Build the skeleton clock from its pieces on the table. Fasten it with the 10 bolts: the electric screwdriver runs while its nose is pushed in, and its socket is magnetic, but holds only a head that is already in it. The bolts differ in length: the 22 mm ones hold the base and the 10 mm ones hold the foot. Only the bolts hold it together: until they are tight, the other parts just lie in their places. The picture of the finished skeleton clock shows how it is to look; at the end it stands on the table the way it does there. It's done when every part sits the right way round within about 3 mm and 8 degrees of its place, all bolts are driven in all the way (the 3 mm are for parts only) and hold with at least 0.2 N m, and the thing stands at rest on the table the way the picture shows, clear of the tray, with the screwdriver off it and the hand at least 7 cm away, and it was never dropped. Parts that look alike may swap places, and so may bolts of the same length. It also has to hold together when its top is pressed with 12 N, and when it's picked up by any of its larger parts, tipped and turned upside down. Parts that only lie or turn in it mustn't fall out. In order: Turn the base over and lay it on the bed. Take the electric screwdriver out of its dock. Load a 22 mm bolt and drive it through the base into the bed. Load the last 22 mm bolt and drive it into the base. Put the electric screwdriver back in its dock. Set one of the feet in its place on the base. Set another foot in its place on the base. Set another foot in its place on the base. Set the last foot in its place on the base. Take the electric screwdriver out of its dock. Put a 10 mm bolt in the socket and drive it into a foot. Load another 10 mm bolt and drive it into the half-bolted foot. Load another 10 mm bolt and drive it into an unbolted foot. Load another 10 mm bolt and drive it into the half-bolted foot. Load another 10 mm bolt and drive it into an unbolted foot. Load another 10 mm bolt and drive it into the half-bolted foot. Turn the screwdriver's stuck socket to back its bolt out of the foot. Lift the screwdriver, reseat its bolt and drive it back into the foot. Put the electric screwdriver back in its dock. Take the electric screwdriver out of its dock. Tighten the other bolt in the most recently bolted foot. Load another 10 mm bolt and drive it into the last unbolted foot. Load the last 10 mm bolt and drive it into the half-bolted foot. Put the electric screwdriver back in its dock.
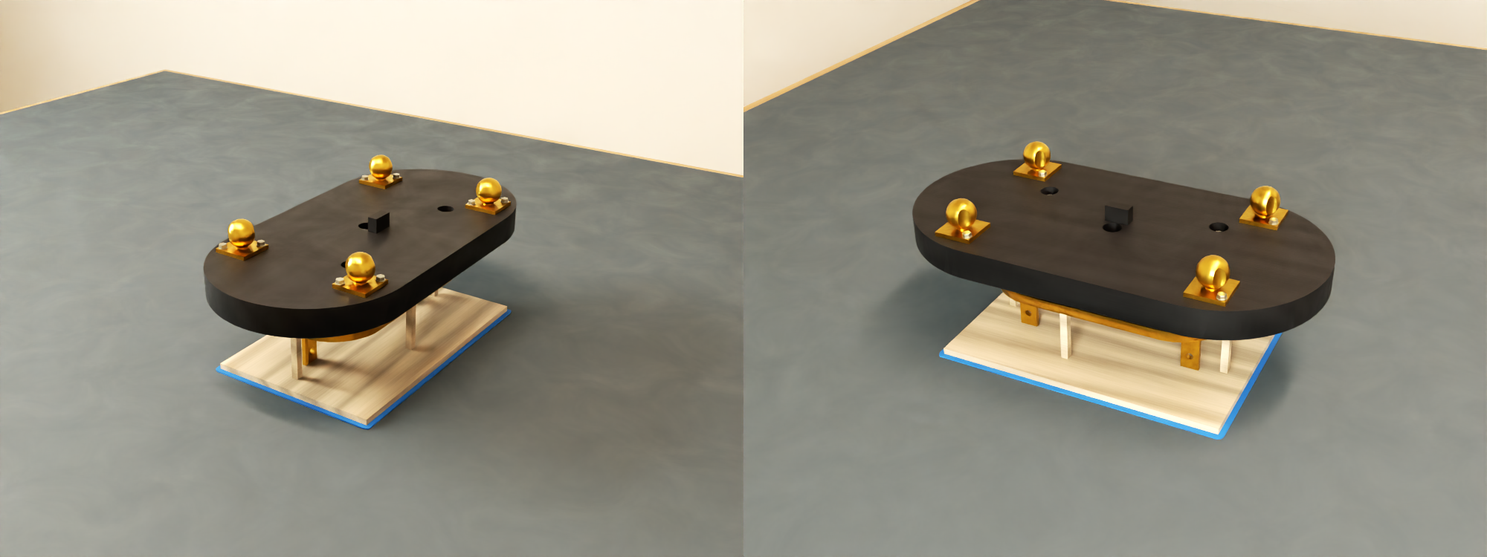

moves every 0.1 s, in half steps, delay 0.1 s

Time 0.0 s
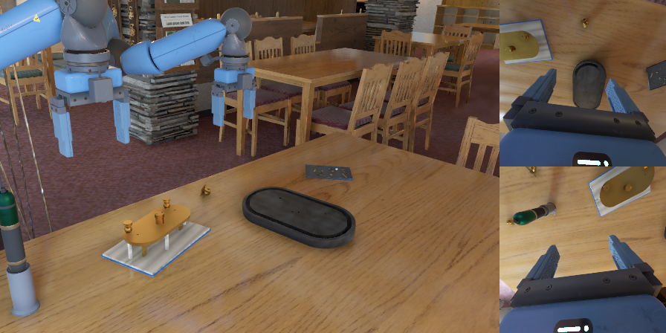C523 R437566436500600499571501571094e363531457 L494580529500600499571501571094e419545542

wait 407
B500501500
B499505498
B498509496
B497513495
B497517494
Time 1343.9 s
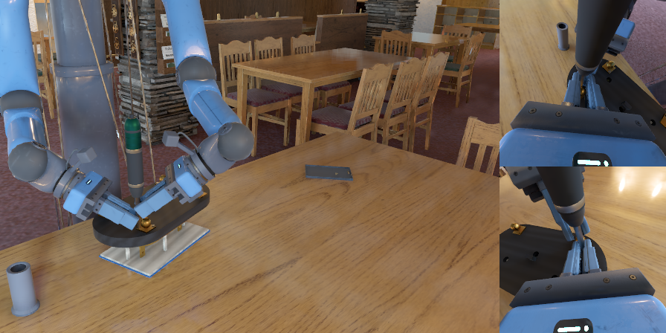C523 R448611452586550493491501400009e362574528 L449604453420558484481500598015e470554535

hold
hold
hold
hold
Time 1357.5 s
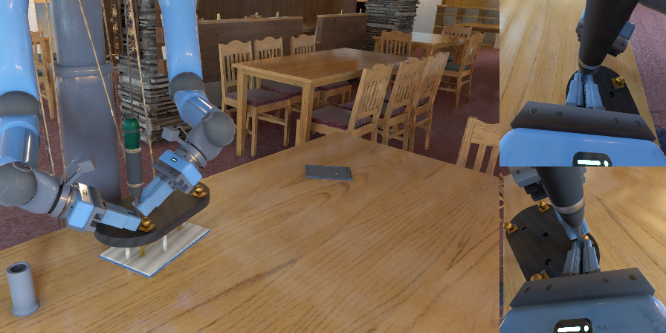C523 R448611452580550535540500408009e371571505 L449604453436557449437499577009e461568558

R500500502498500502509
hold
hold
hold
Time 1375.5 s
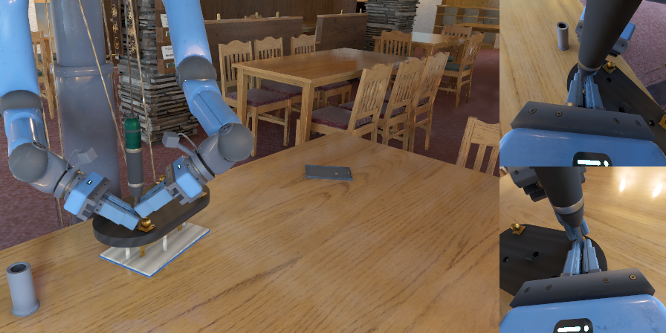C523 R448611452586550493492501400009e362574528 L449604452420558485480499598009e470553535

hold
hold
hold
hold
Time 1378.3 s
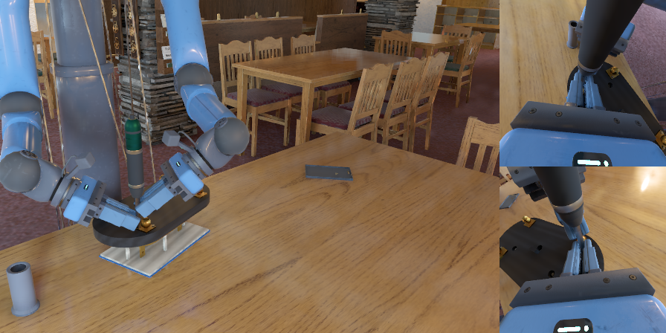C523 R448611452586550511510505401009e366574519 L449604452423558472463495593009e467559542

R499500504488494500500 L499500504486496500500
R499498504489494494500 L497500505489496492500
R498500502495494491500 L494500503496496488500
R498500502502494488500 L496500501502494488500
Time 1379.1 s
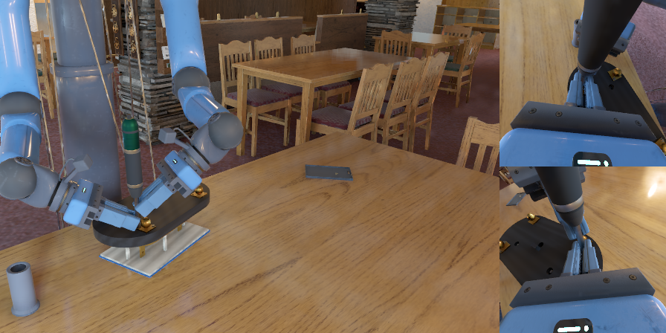C523 R448611452587546517518504402009e367573516 L449604452428561467456497590009e465562547

R501500504496494513500 L502500502496494511500
R501500504491494507500 L501502504489494508500
R499500504488494500500 L499502504488496500500
R499500504487494492500 L499502506489496492500
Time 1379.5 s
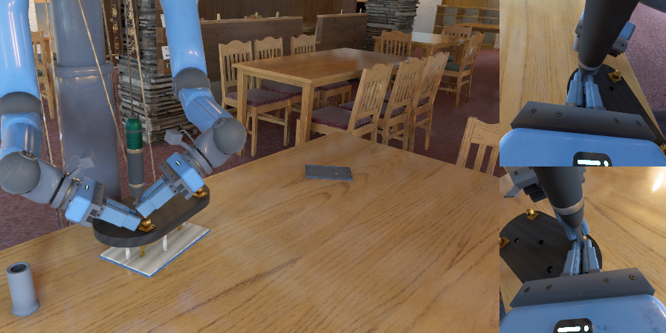C523 R448611452583552519521502402009e368573515 L449604452426555461453498588009e465563549

R499500504494494489500 L497502505496496486500
R499500504502494488500 L496500503504494487500
R499500504507494493500 L498500502509496493500
R499500504510494500500 L500500500512496498500
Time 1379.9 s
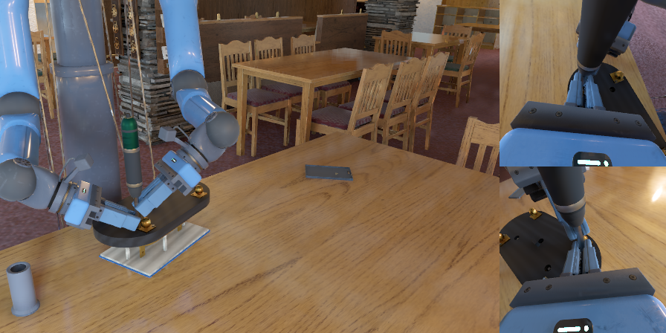C523 R448611452586546521524500403009e368573514 L448604452432561459449502586009e463565552

R501498504507494507500 L502500500509496505500
R501498504502494512500 L504498501502494510500
R501498504498494510500 L505498503496494511500
R499498504491494507500 L503498506489494508500
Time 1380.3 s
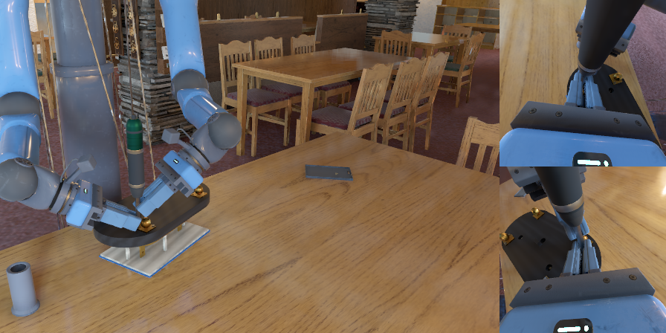C523 R448611452583550526528504404009e369572511 L449604452430559459447495584009e464565551

R499498504488494500500 L501500508488494500500
R499498504489494492500 L499498508489494492500
R499498504494494489500 L499498506494496487500
R499498504502494488500 L496498503502496486500
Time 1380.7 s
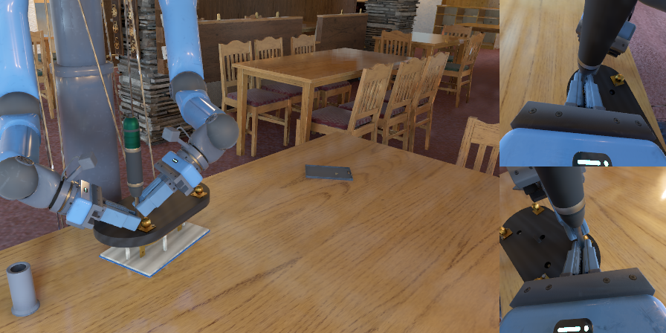C523 R448611452582550526532498405009e370572510 L449604453433557452443502582009e462567556

R498498502507494491500 L498498500509496491500
R500500502510494498500 L498500500512496498500
R500500502509494505500 L500500500509496507500
R502500502504494512500 L500500500502496510500
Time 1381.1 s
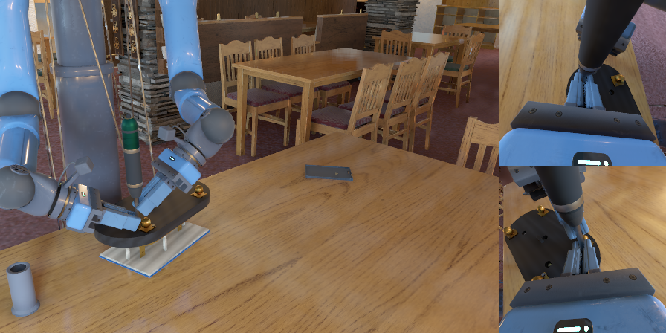C523 R448611452582546533536503407009e371571507 L449604452436562454440498580009e462567555

R501500504498496510500 L500500502495496509500
R499500504491496505500 L499498504489494506500
R499500506490496500500 L497498505490496502500
L497498505495500497500
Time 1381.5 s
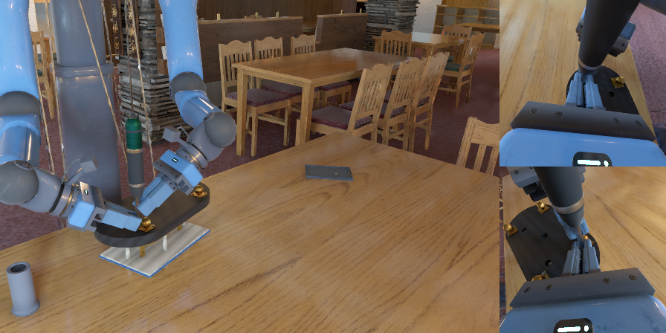C523 R448611452579551534538501408009e371571506 L449604453435557449437498577009e462568557

R497500507500498498500
L498498502
L498498502498500498500
hold
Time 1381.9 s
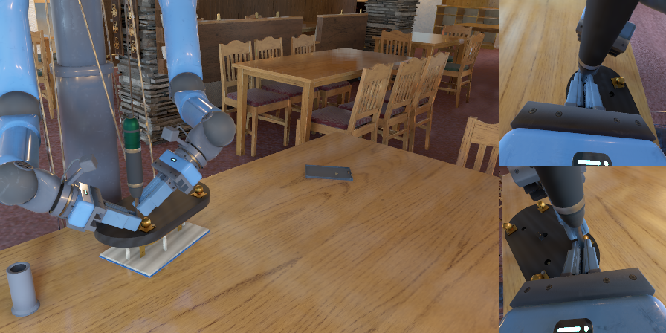C523 R448611452580550534539500408009e371571506 L449604453436557449437499578009e461568558

hold
hold
hold
R499500506
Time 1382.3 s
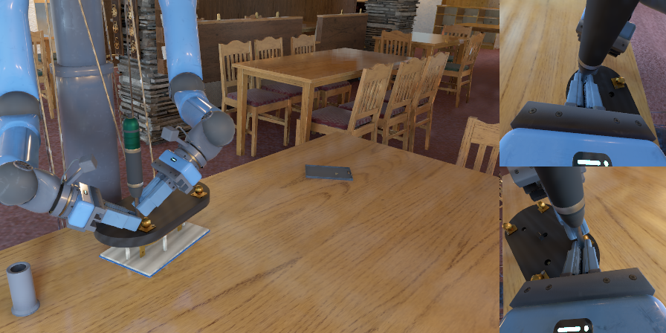C523 R448611452580550534539500408009e371571506 L449604453436558449437499577009e461568558

hold
hold
hold
hold
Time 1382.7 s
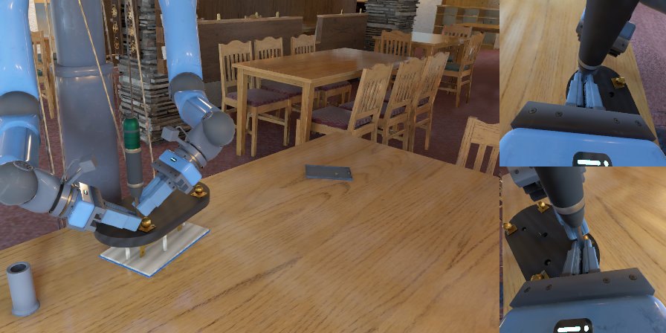C523 R448611452580550534539500408009e371571506 L449604453436557449437499577009e461568558

hold
hold
hold
hold
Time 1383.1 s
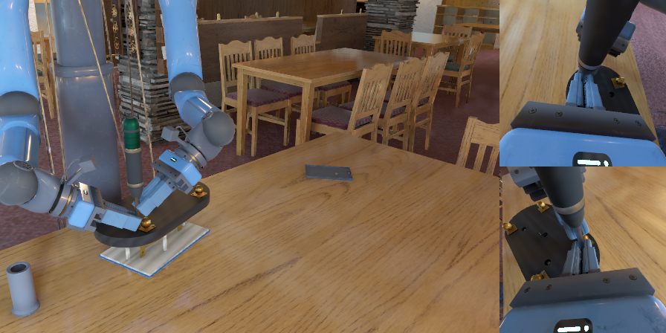C523 R448611452580550534539500408009e371571506 L449604453436557449437499577009e461568558

hold
hold
hold
hold
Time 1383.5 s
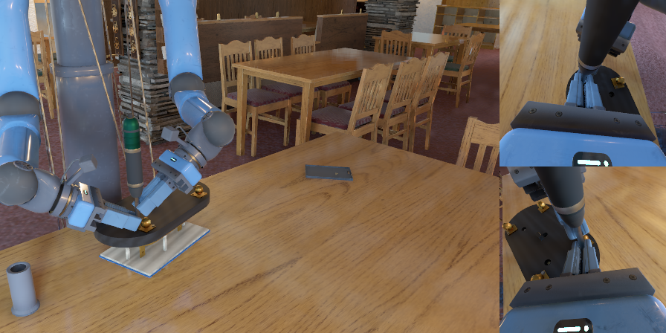C523 R448611452580550534539500408009e371571506 L449604453436557449437499577009e461568558

hold
hold
hold
hold
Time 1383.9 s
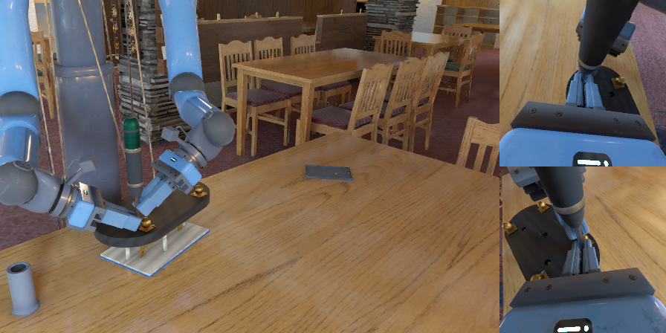C523 R448611452580550534539500408009e371571506 L449604453436557449437499577009e461568558

hold
hold
hold
hold
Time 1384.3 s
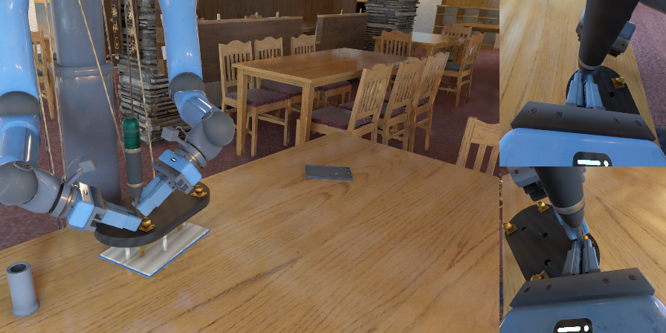C523 R448611452580550534539500408009e371571506 L449604453436558449437499577009e461568558

hold
hold
hold
hold
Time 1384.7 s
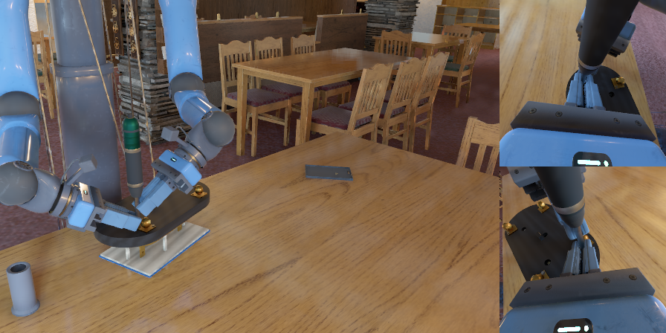C523 R448611452580550534539500408009e371571506 L449604453436558449437499577009e461568558

hold
hold
hold
hold
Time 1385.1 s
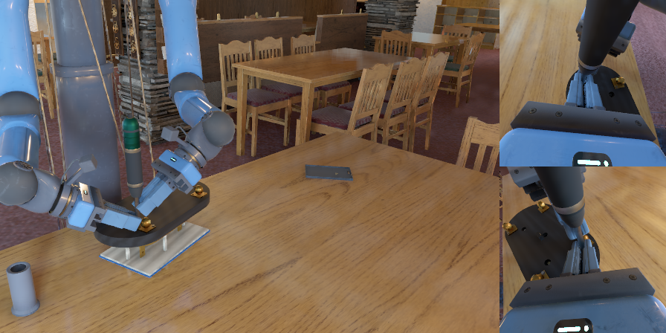C523 R448611452580550534539500408009e371571506 L449604453436558449437499577009e461568558

hold
hold
hold
hold
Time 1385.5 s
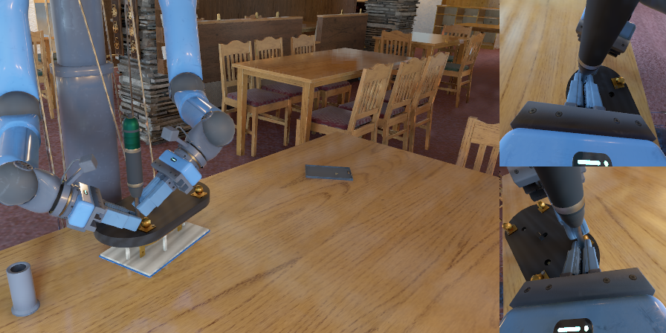C523 R448611452580550534539500408009e371571506 L449604453436558449437499577009e461568558

hold
hold
hold
hold
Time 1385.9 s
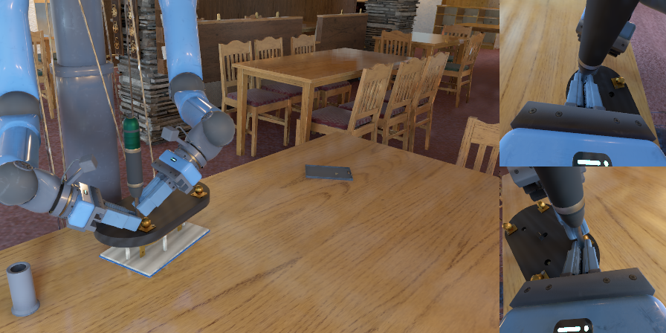C523 R448611452580550534539500408009e371571506 L449604453436557449437499577009e461568558

hold
hold
hold
hold
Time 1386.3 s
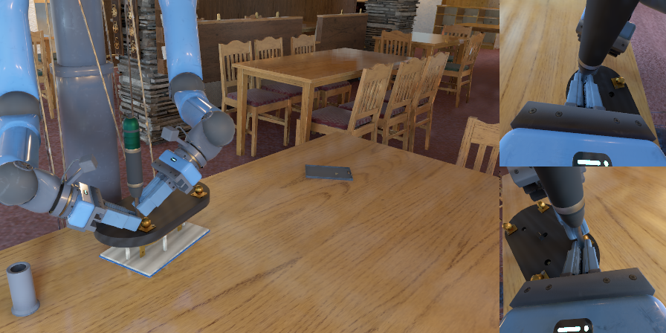C523 R448611452580550534539500408009e371571506 L449604453436558449437499577009e461568558

hold
hold
hold
hold
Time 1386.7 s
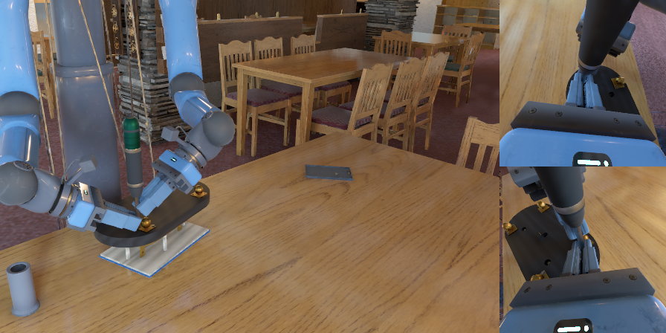C523 R448611452580550534539500408009e371571506 L449604453436557449437499577009e461568558

L498496502
L498494502
hold
hold
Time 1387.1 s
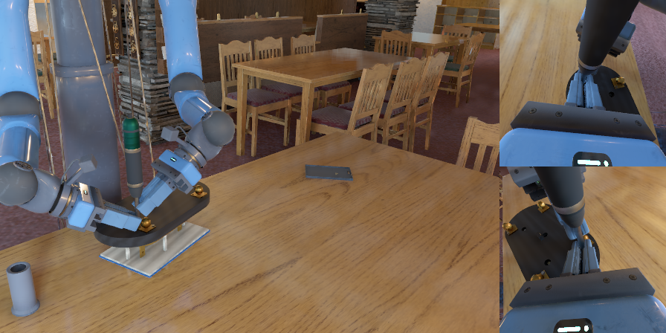C523 R448611452580550534539501408009e371571506 L449604453436558449437499577009e461568558

hold
hold
hold
hold
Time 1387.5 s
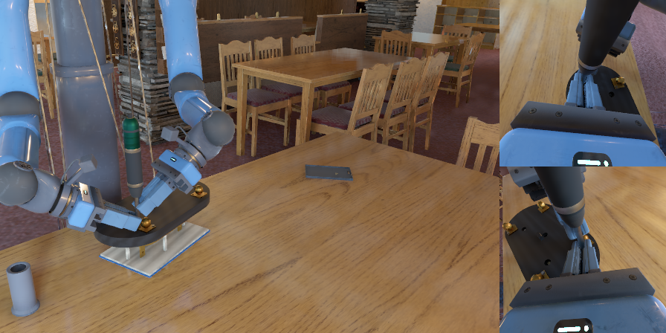C523 R448611452580550534539501408009e371571506 L449604453436558449437499577009e461568558

hold
hold
hold
hold
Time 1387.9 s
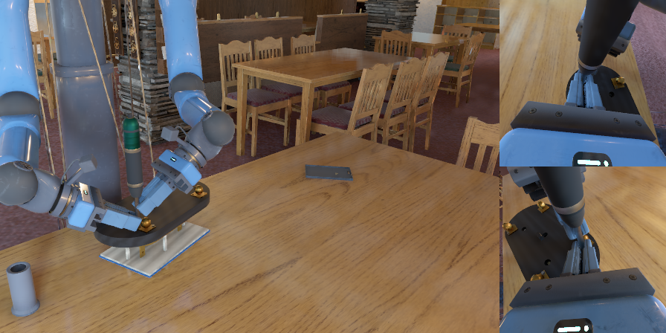C523 R448611452580550534539500408009e371571506 L449604453436558449437499577009e461568558

hold
hold
L498492502
hold
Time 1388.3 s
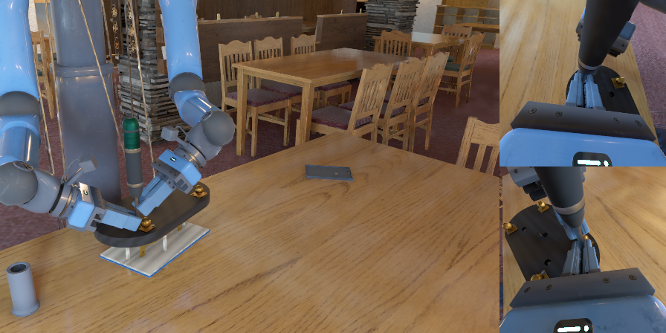C523 R448611452580550534539501408009e371571506 L449604453436558449437499577009e461568558

hold
hold
hold
hold
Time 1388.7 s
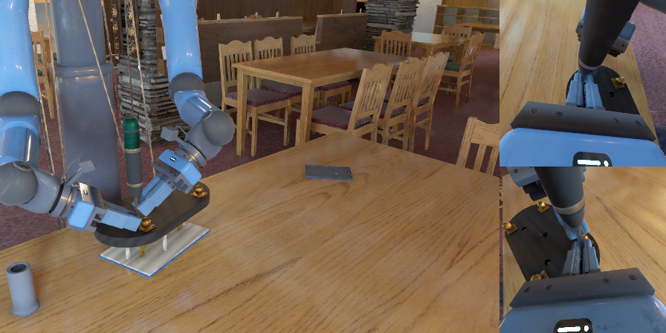C523 R448611452580550534539501408009e371571506 L449604453437558449437499577009e461568558

hold
hold
hold
hold
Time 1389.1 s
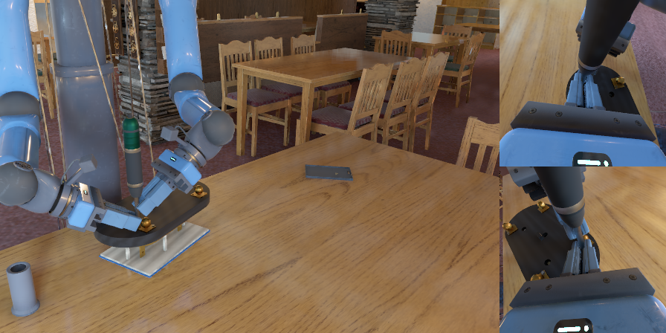C523 R448611452580550534539500408009e371571506 L449604453437558449437499577009e461568558

hold
L500494502
L500496502
L498498502
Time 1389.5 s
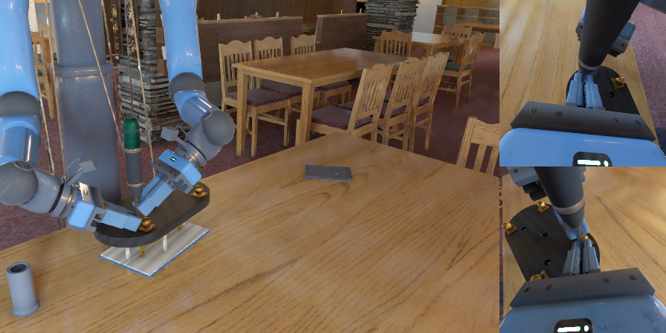C523 R448611452580550534539500408009e371571506 L449604453436558449437499577009e461568558

L498500502
hold
hold
hold
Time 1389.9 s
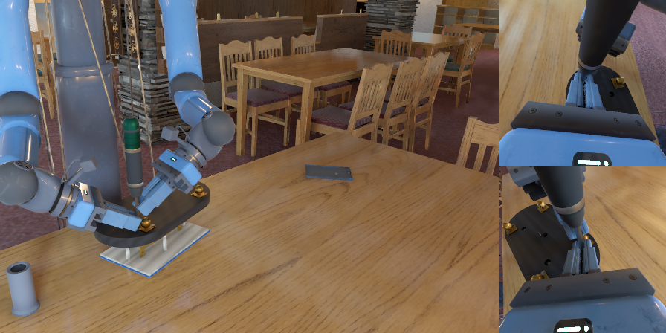C523 R448611452580550534539500408009e371571506 L449604453436558449437499577009e461568558

hold
hold
hold
hold
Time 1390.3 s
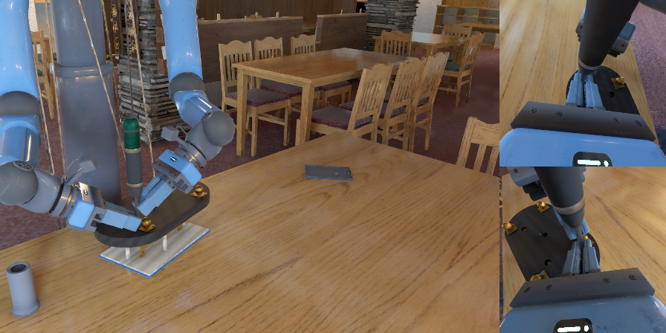C523 R448611452580550534539500408009e371571506 L449604453436558449437499577009e461568558

hold
hold
hold
hold
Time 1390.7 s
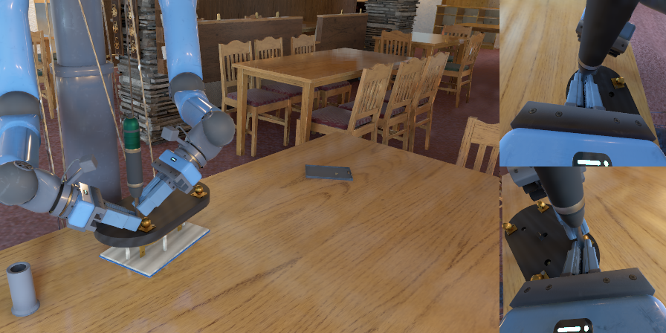C523 R448611452580550534539500408009e371571506 L449604453436557449437499577009e461568558

hold
hold
hold
hold
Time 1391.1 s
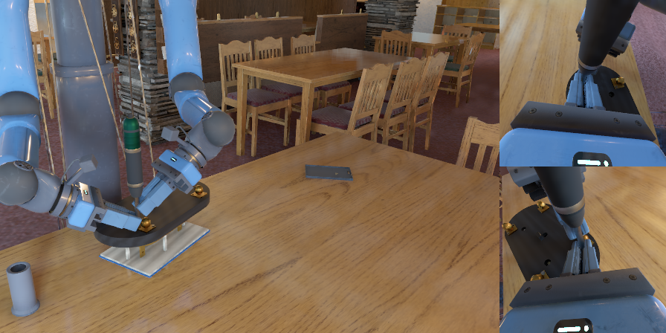C523 R448611452580550534539500408009e371571506 L449604453436557449437499577009e461568558

hold
hold
hold
hold
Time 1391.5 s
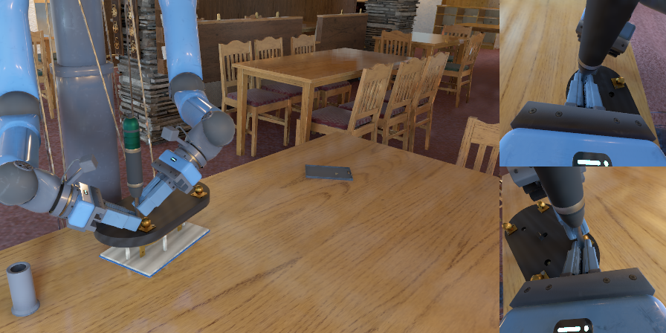C523 R448611452580550534539500408009e371571506 L449604453436557449437499577009e461568558

hold
hold
hold
hold
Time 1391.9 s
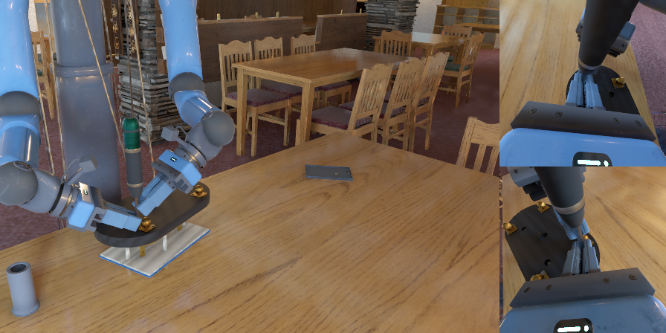C523 R448611452580550534539500408009e371571506 L449604453436557449437499577009e461568558

hold
hold
hold
hold
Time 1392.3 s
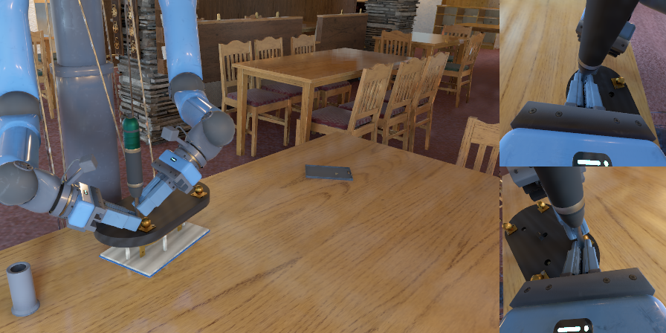C523 R448611452580550534539500408009e371571506 L449604453436557449437499577009e461568558

hold
hold
hold
hold
